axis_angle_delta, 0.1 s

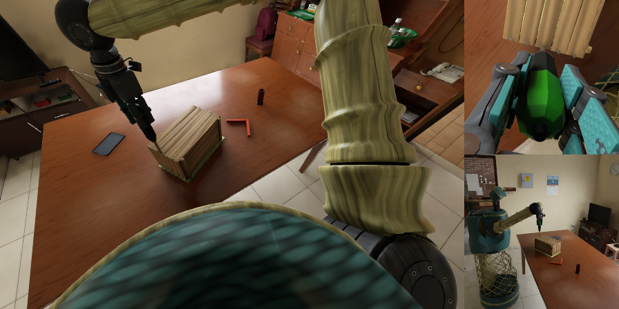R 571 142 340, 1 1 -100, -75 -66 -1, 31. Base. Head -17 54. Camera 120 -21 678, 56 -17 -81, -28 -96 0

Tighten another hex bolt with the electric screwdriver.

position: 0.0 0.0 0.2; rotation: 0.36 -0.93 0.13 0.2; gripper: 2.2
base: 0.0 0.0 0.0
